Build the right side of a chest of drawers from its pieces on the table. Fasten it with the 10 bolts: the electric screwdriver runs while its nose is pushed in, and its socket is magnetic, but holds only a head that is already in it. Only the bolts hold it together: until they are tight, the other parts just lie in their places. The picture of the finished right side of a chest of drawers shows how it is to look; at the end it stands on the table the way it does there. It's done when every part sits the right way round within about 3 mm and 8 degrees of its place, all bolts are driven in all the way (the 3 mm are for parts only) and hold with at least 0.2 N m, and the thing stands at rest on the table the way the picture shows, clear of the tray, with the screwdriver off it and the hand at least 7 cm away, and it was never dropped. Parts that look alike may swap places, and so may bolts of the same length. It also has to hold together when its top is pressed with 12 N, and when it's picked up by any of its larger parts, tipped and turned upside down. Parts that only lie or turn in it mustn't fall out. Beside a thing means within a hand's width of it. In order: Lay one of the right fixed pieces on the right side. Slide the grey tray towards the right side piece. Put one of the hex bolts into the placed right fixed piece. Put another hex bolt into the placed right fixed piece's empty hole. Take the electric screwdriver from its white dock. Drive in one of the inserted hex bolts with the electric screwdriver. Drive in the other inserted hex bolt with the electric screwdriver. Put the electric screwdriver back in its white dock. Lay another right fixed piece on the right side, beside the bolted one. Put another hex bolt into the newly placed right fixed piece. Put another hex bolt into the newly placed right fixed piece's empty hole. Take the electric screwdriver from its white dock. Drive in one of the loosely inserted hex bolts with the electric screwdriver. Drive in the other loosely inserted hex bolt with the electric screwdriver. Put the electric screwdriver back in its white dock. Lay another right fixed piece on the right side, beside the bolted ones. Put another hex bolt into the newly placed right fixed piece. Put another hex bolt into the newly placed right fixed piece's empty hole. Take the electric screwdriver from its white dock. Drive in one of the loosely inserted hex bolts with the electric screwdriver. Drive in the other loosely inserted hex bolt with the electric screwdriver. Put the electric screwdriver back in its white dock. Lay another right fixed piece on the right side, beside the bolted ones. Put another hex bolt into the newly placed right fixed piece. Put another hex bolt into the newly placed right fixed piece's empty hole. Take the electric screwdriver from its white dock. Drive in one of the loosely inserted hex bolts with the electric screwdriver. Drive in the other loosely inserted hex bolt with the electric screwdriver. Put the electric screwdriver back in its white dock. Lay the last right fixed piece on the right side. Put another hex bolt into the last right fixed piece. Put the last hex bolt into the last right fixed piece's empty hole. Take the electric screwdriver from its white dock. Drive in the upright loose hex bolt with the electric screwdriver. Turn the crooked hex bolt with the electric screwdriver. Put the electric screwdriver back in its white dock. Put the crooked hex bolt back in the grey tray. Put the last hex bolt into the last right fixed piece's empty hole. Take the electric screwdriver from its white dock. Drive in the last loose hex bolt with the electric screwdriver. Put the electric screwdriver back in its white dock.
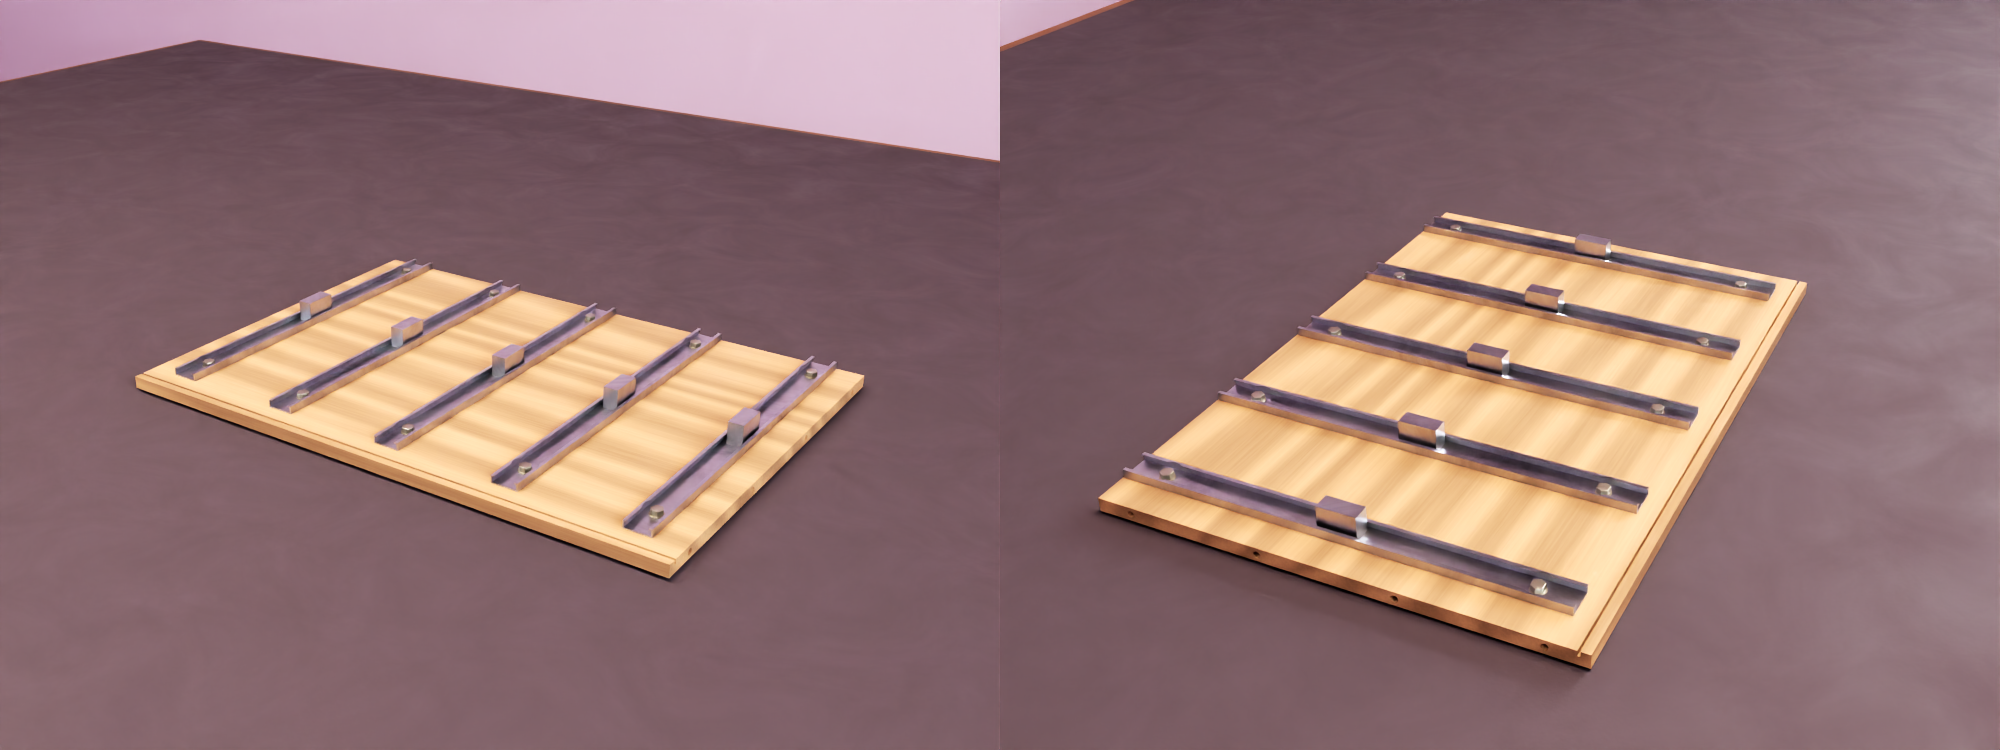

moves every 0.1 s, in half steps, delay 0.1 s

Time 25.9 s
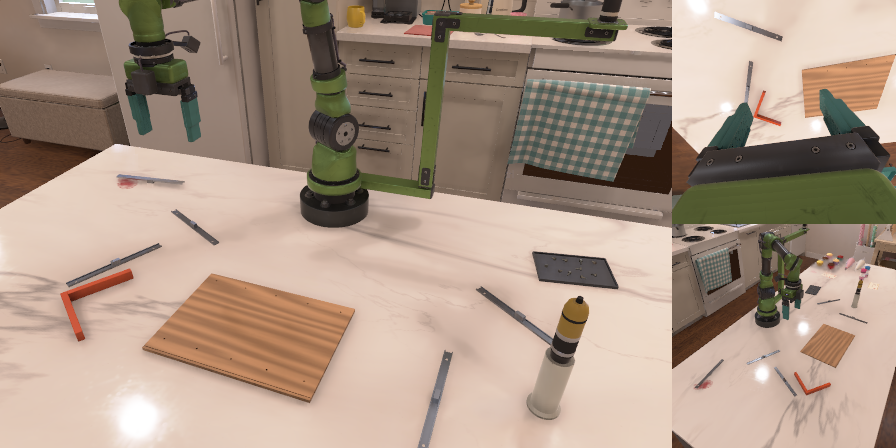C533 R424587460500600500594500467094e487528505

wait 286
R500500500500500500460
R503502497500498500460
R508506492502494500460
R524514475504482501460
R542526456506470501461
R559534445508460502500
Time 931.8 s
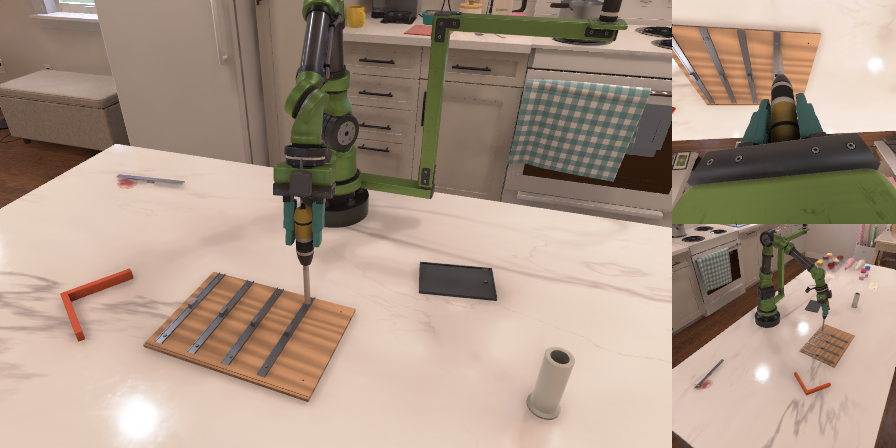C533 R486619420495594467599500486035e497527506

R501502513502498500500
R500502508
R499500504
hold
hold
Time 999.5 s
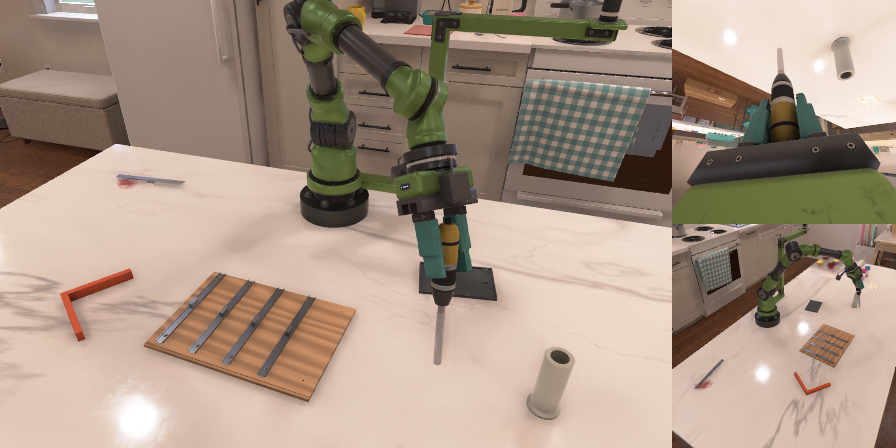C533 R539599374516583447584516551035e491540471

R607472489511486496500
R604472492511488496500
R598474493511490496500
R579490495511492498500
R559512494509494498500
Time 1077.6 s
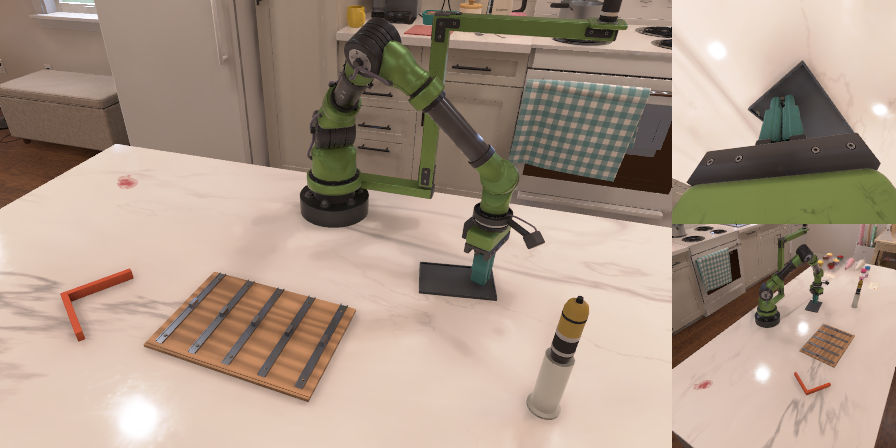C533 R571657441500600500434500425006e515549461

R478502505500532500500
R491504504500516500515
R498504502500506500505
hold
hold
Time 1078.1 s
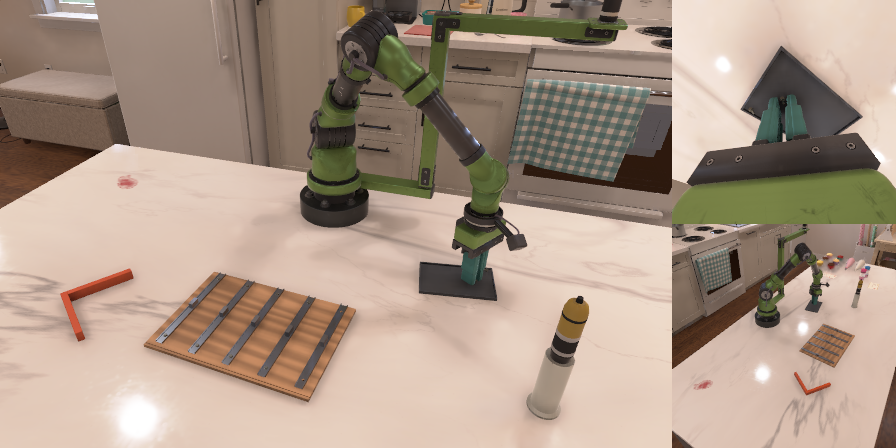C533 R567658442500600500421500438018e514547463

hold
hold
hold
R500496500
R500490500
R500488500
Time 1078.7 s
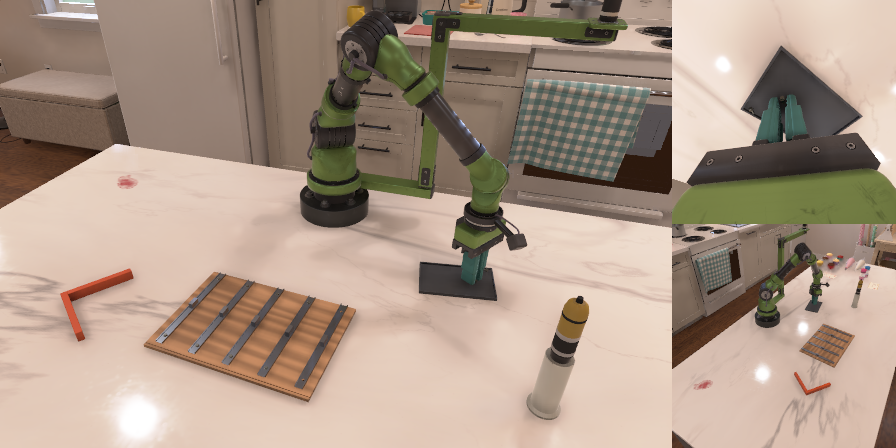C533 R567657442500600500421500438011e514547464

R500486500
hold
hold
R500500500
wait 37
R502500498
R506500493502500502500
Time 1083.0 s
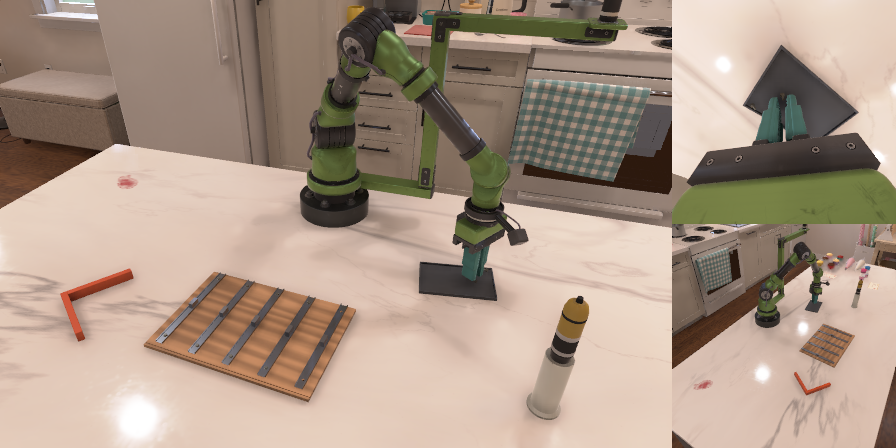C533 R567655442500600500421500438011e513546465

R511502488503498503500
R516504483505498503500
R516508481505498505500
R511514486503500503500
R505516495
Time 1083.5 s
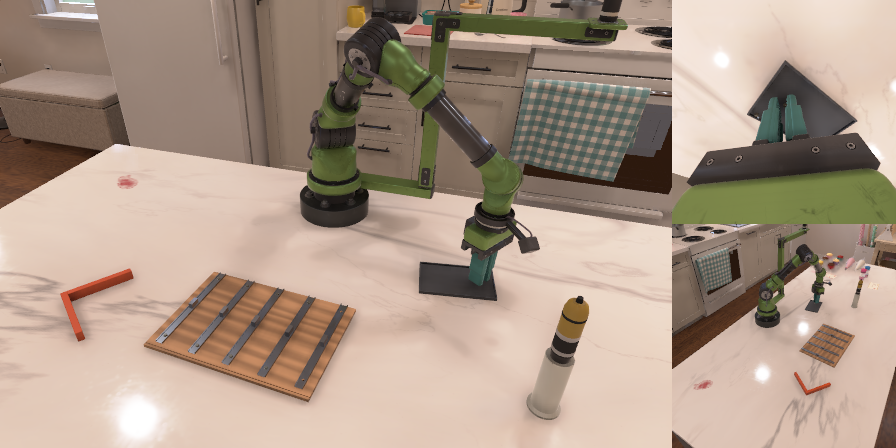C533 R570656439497600503422500437011e516550461

R500510498500500500500
R500504500
hold
hold
hold
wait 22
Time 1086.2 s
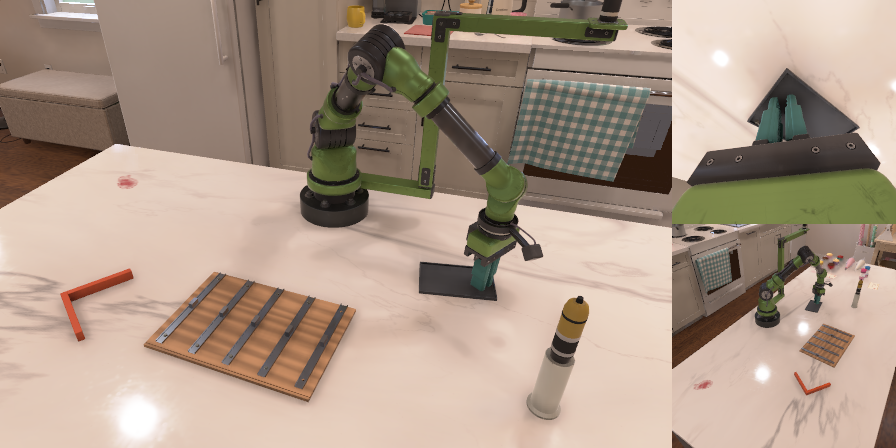C533 R571658438497600504422500437011e517552460

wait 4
R500500498
R498498498
hold
R498500500
hold
R500502498
hold
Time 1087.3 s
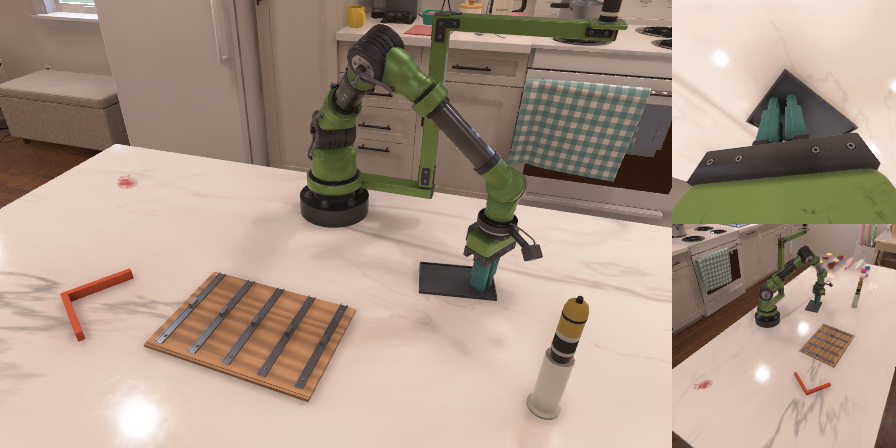C533 R570658438497600504422500437011e517552460

R500500500
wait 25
R500500500500500500489
hold
hold
hold
hold
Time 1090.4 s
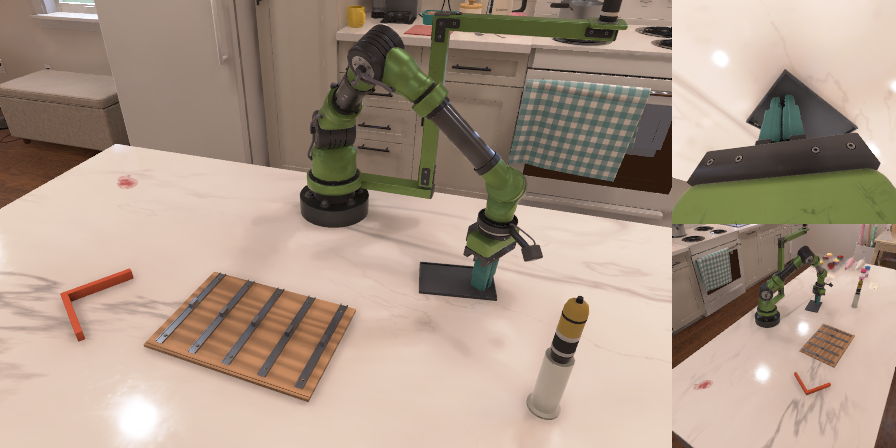C533 R570658438497600504422500437006e517552459

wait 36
R500498500
R500494500
R497482497502510500500
R491472494506522501500
R483472486509538504500
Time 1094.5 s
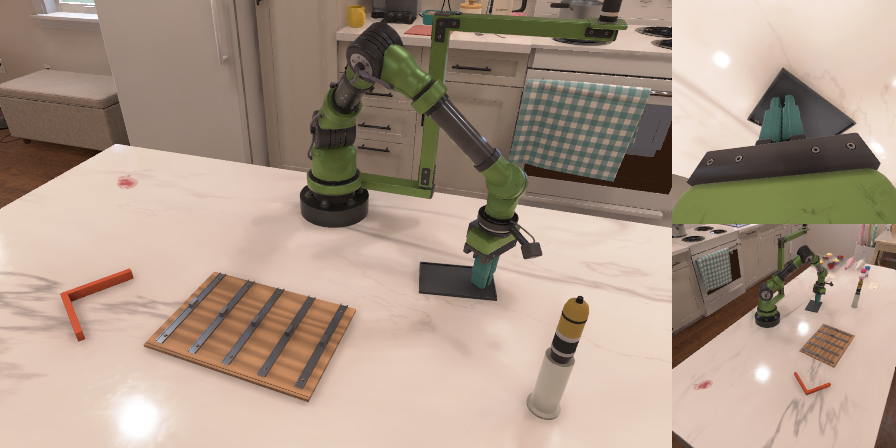C533 R570655437497600505419500441006e516551460

R478476479513556505500
R473484476515566507500
R471490475517570508500
R471496475517572508500
R473498476516572510500
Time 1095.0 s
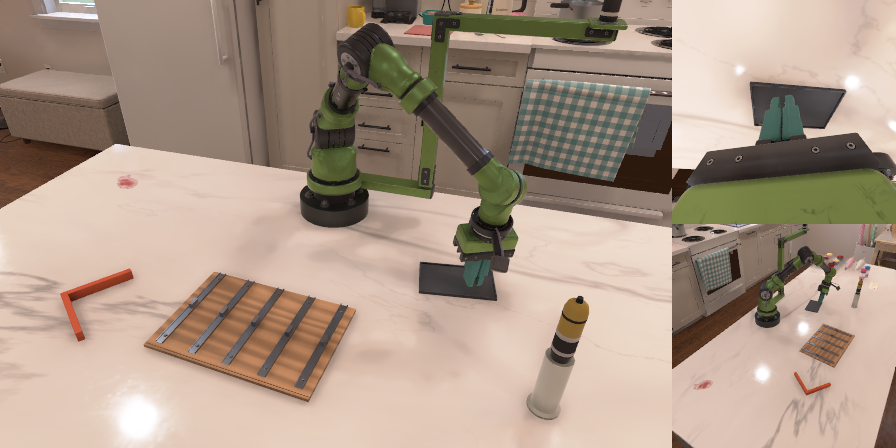C533 R563650432498598520400500494006e512551459

R473498476518570510500
R471496475518570510500
R469496475518570510500
R471496475520570513500
R469496475522570513500
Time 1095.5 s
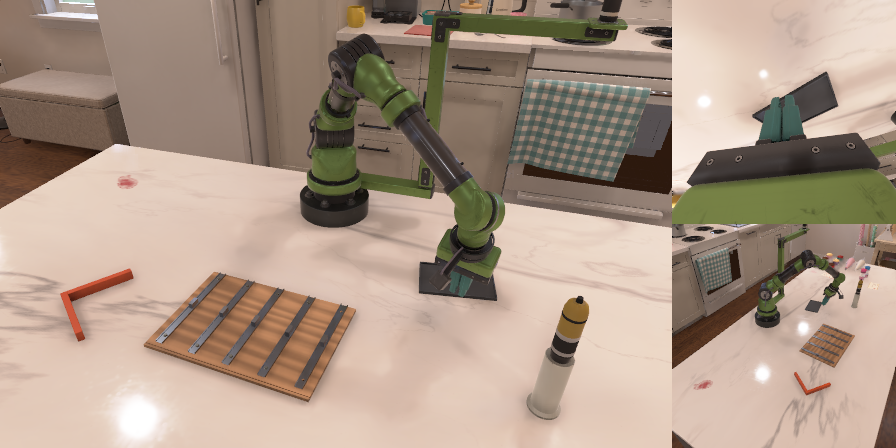C533 R555649425508593535419486556006e508554455

R469498475522570513500
R469498475522570513500
R468498477524568511500
R466498476526568512500
R466500476526568512500
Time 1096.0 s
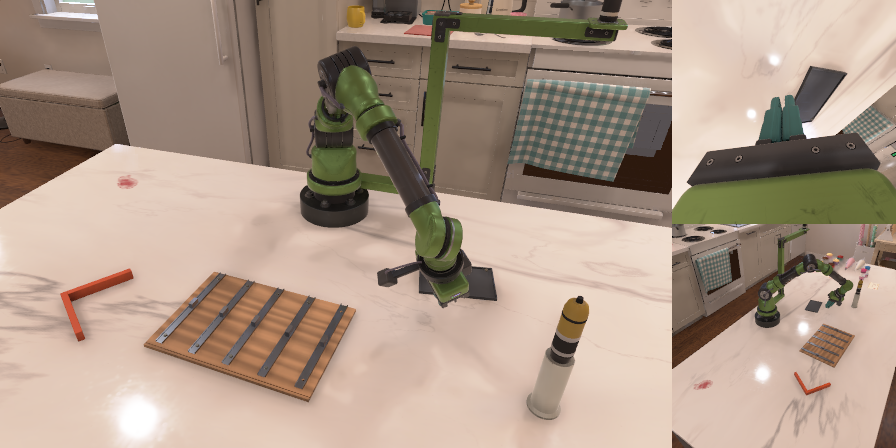C533 R547649418523586545472462588006e504558452

R469500475528566512500
R467500474530566513500
R467500474530566513500
R469500475530566511500
R466500476533566509500
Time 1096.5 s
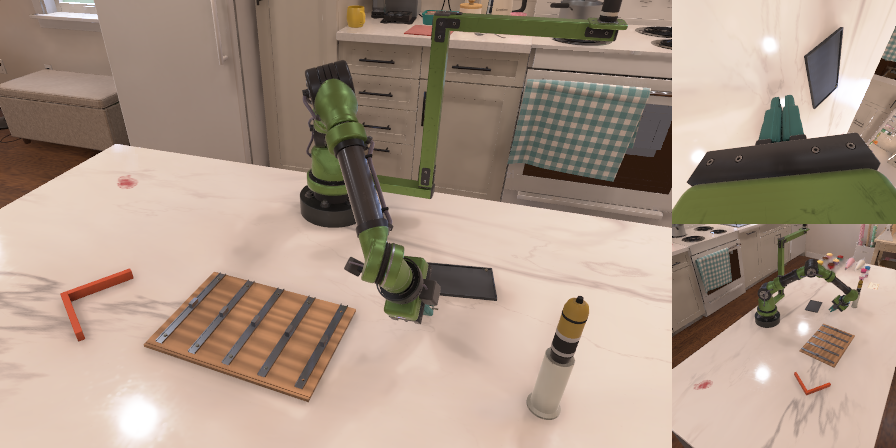C533 R538648411543578546531439573006e498562449

R462498475535564510500
R461496473535564508500
R462496475538564506500
R460496477538564506500
R460496477538562504500
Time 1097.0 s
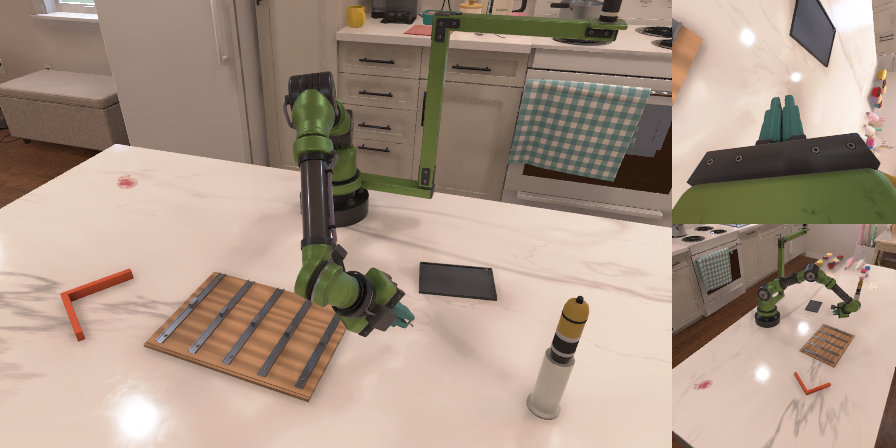C533 R528648404564567538566427518006e491565447

R459496474541562501500
R459496474543562499500
R459496474544560497500
R457498474542558497500
R455498472542558495500e486508499
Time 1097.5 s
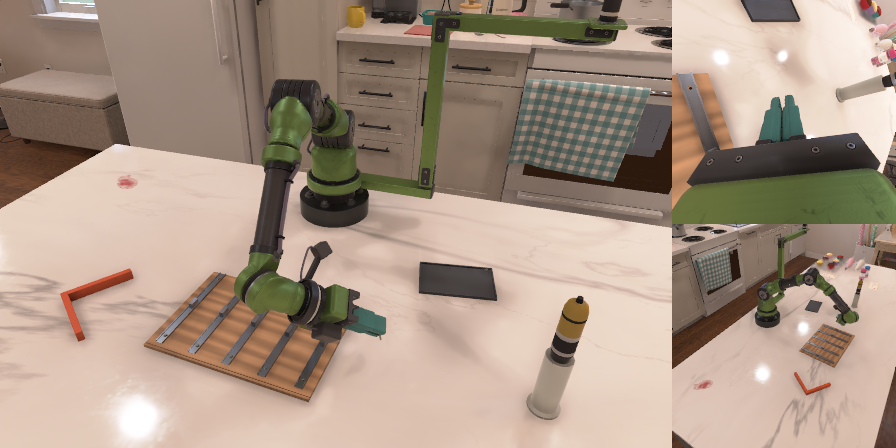C533 R516646397581556520558434452006e484567447

R453500473545560491500
R452500475546558488500
R448498474544558485500
R448496474543556483500
R447494478543556481500
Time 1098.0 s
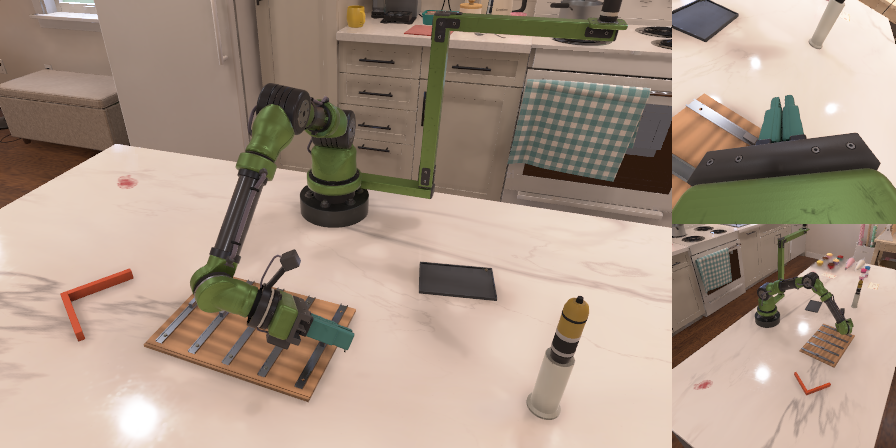C533 R503646390590544493512461409006e478570447

R447496480544554479500
R447500480540550476500
R459510483531538480500
R472518488519526486500
R487520495510514494500
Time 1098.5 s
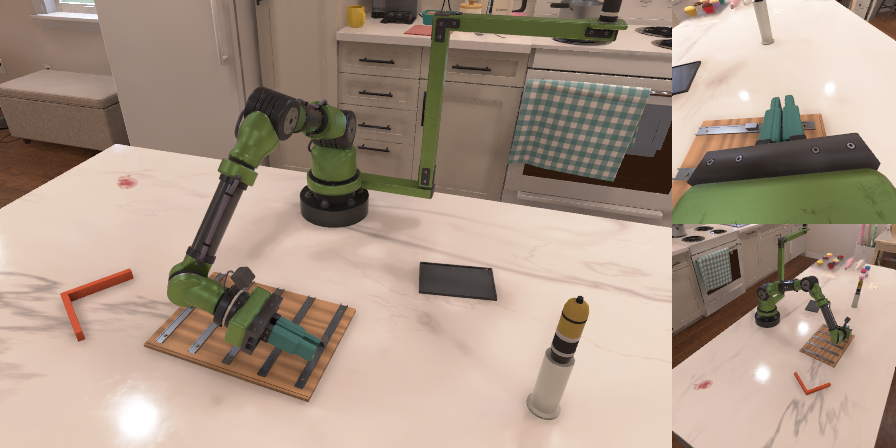C533 R490647385589533468467496406006e473572447

R496514499
R500506500502500500500
hold
R500502500500500500500
hold
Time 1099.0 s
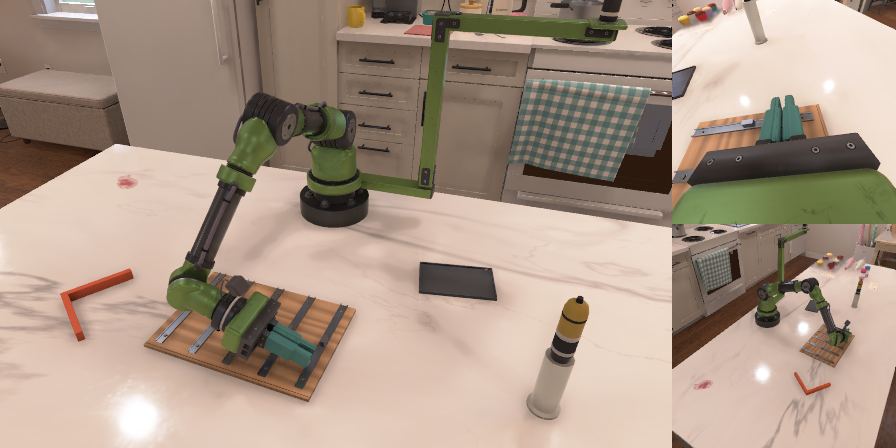C533 R489649385588533465463500407006e473574447

hold
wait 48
R500500498
R498500491
R495500485
R493504478
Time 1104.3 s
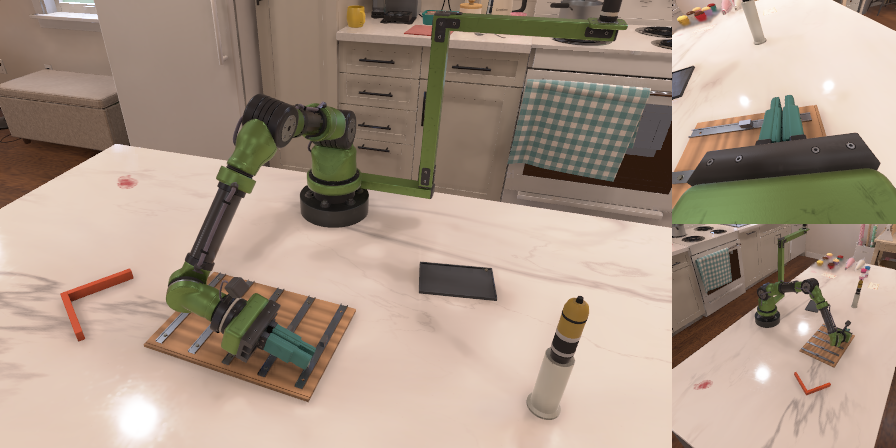C533 R489649383588533465463500407006e472575446

R489506475
R491508484498502500500
R497506493
hold
R500502500
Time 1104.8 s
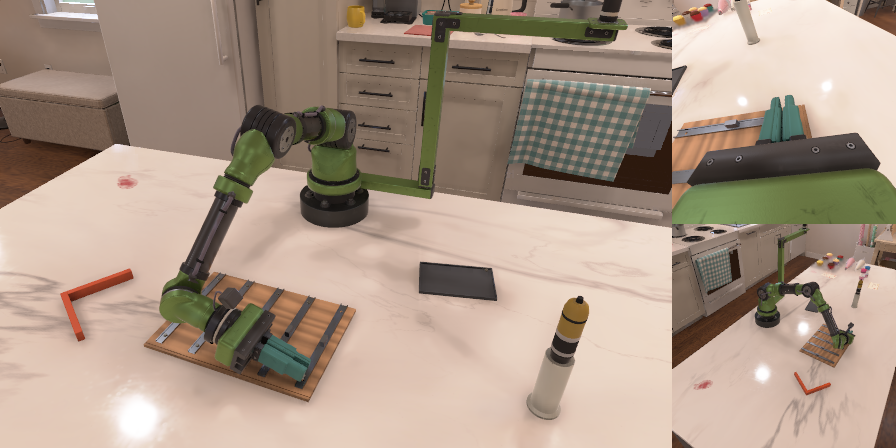C533 R487651379588532464463499407006e471579445

hold
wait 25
R500504500
R502508500
R502508500
R500506500
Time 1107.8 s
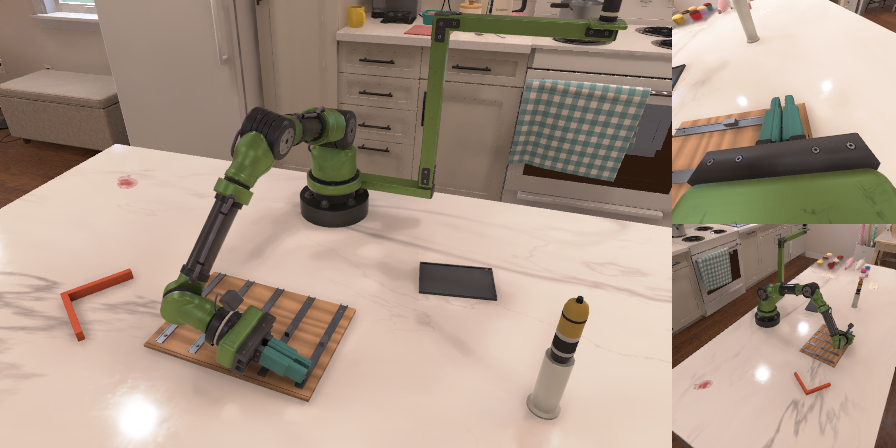C533 R488652379588532464463499407006e471580445

R500504500
R500504500
hold
R500504500502500500500
hold
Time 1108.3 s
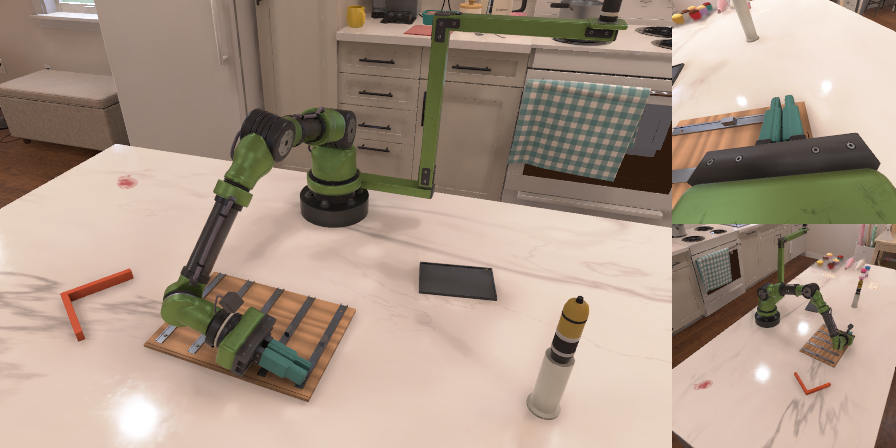C533 R487653379588532464462499407006e471581445

hold
hold
hold
hold
hold
hold
hold
hold
hold
hold
hold
hold
hold
hold
hold
hold
hold
hold
hold
hold
hold
hold
R502502502
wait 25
R502502502500500500514
R502502502500500500504e507502497
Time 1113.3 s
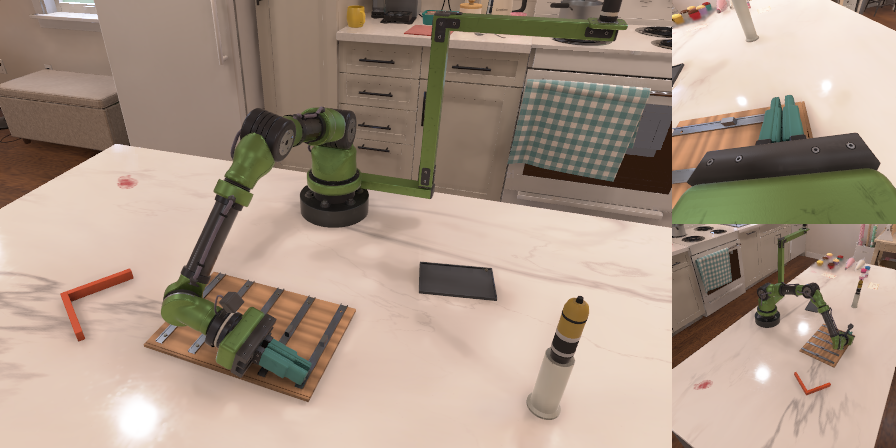C533 R487653379588532464462499407006e471580445

R502500502
R502498502502498500500
R502494502
R500490500
R500486498500500500517
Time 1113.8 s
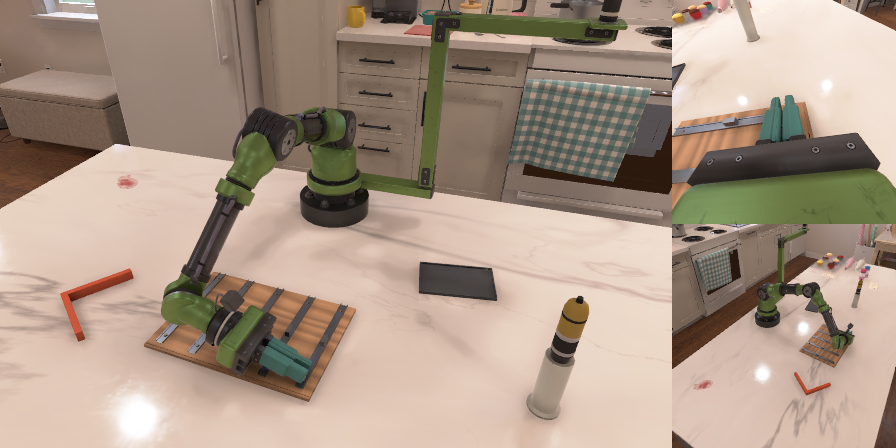C533 R488652380588533465463499407008e472580444

R500486500
R500490500
hold
hold
hold
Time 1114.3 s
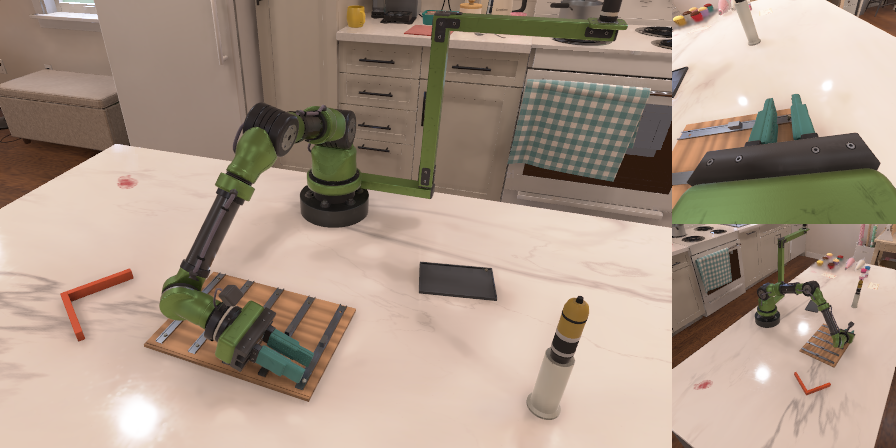C533 R488650379588533465463499407023e473578445

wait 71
R502496502500498500500
R505492503495494503500
R521486509488484510500
R539484517478472516500
R554488524469460520500
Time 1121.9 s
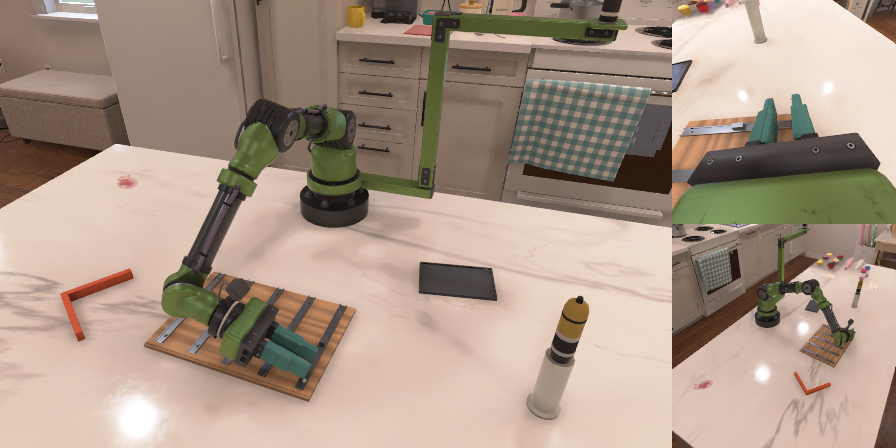C533 R491647381589535470471492405023e473577445

R562492526462450522488
R565496529458446524500
R563496530456444521500
R560498534455442517500
R556500533456442513500
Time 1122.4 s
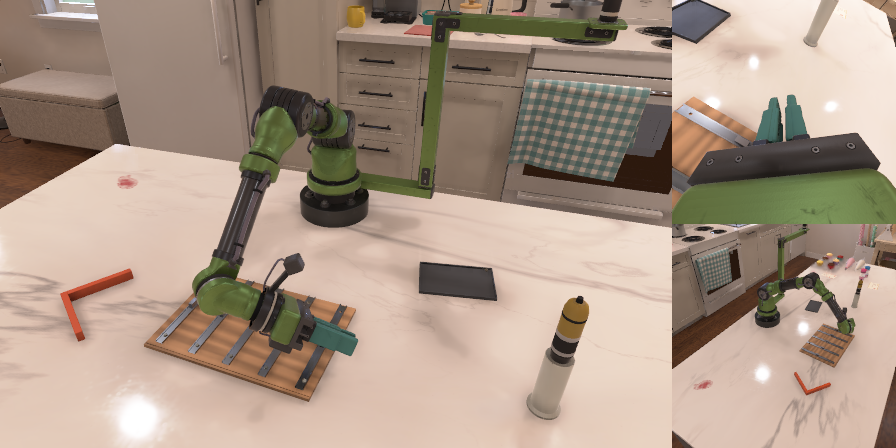C533 R507646389588547498521455413011e480571446

R556500535457442511500
R553500536457440509500
R551502536457440507500e533486501
R550502535458440503500
R547502537461438502500
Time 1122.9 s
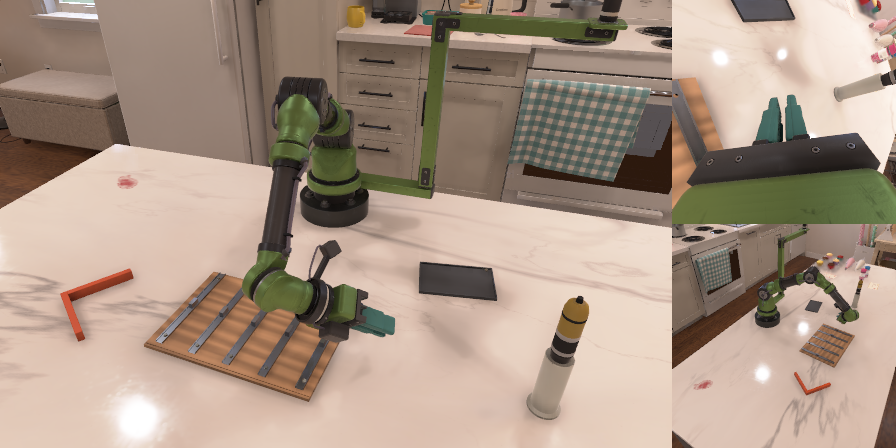C533 R522646398578559523562432462011e487566447

R545504537461438500500
R546502535462438498500
R544502534462438496500
R541502536462436494500
R539502535462436494500
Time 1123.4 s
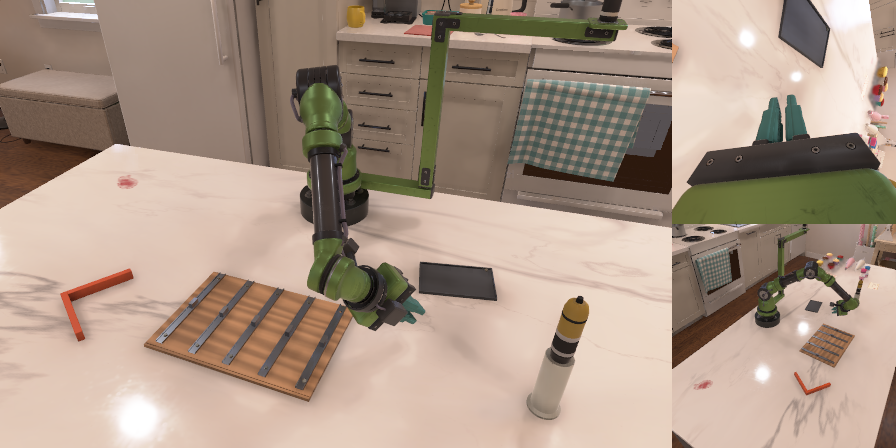C533 R534647408560569540564428528011e493563448

R537502537465436492500
R535500534467436491500
R535498534469434491500
R533500534470434489500
R533502534470434487500
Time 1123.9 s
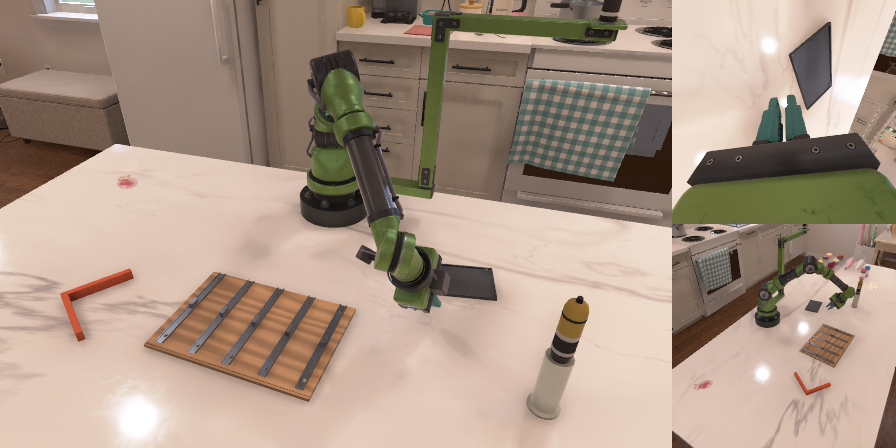C533 R544647418539579547524442578011e500558451

R533502534472434488500e527482516
R533500534472432488500
R532500534474432488500
R530502533476432489500
R532504534476432487500
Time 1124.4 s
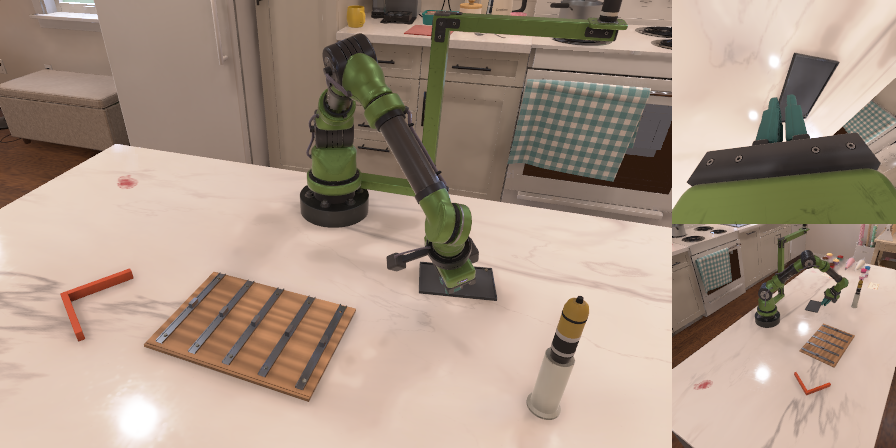C533 R553647427519588543463466586011e506554455

R532502534476432487500
R530502533478432487500
R528504531480432487500
R526504530480430489500
R526502530480430489500
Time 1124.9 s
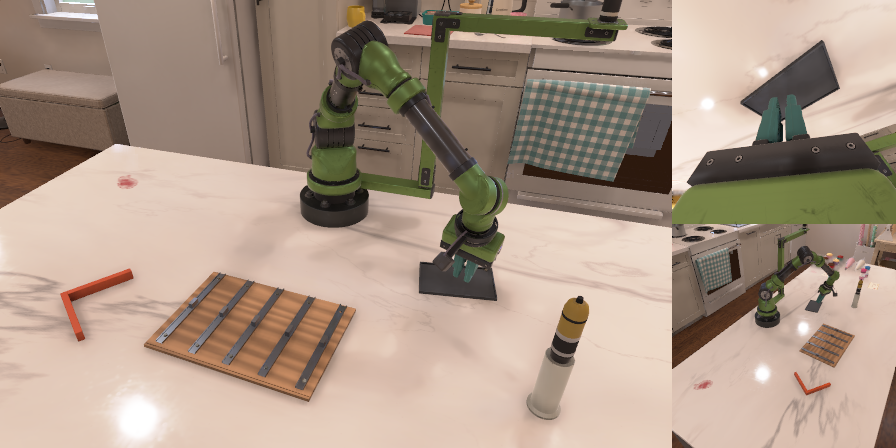C533 R561648436505595532414488549011e510550459

R526502530482430490500
R526502530482430490500
R526500532482430490500
R526500532484430490500
R524500530483430492500
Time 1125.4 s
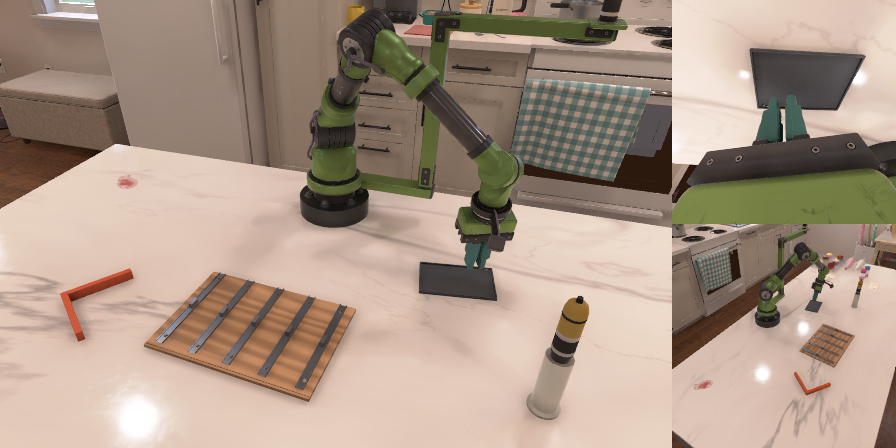C533 R568649444499599515401501486011e513546464

R522502529483432494500
R520502529485434495500
R515510524489448495500
R511516517493464496500
R507516508497482497500
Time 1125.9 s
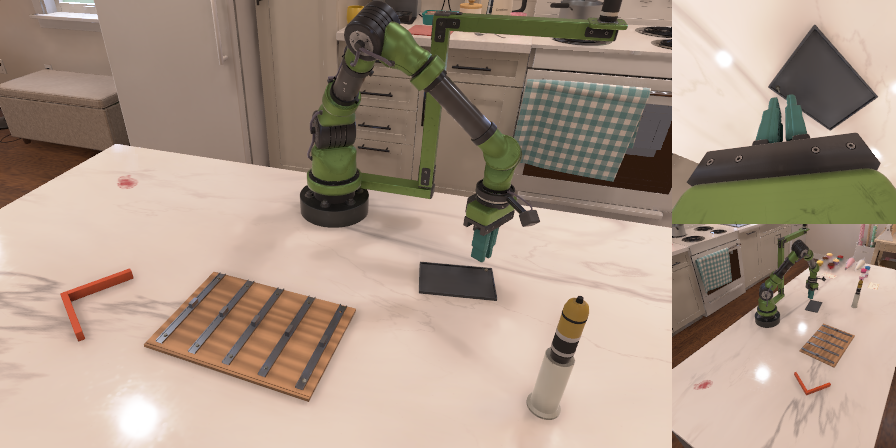C533 R573651451499600501425500434011e515544468

R503512503
R500506500500500500500
hold
hold
hold
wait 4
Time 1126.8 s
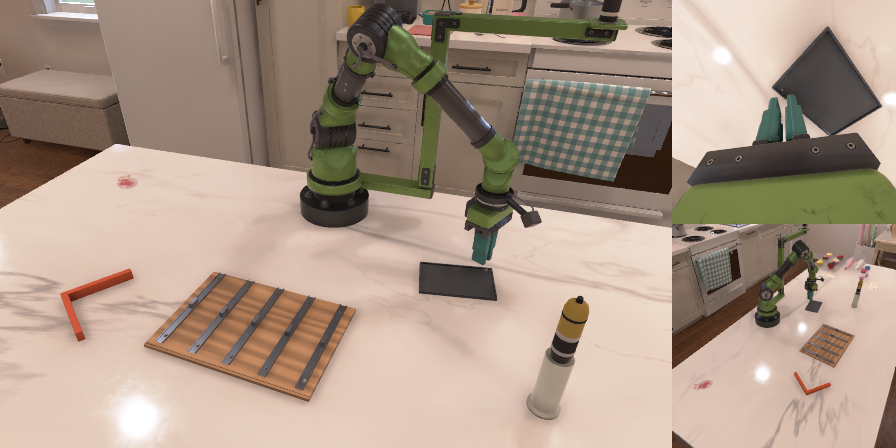C533 R574652452500600500428500430011e516545467

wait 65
R502504498500498500500
R505510495
R506516493500496500500
R505520495
R503518497
R500510498
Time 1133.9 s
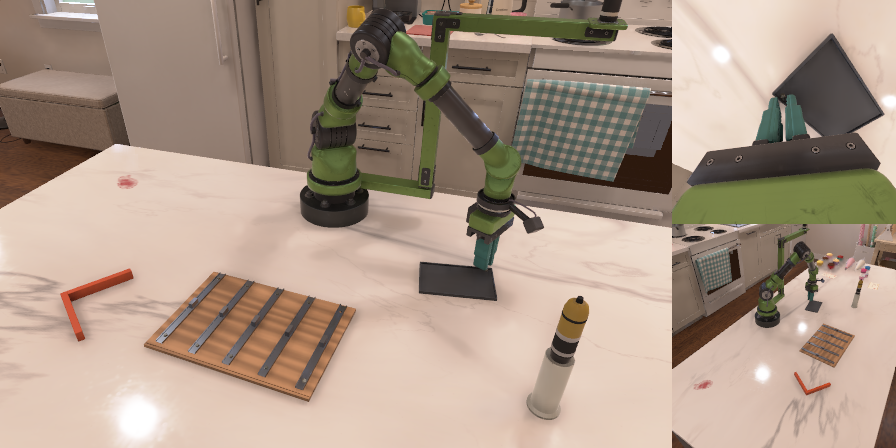C533 R575656451500600500430500429011e518547465

R500504500
hold
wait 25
R500500500500500500489
hold
hold
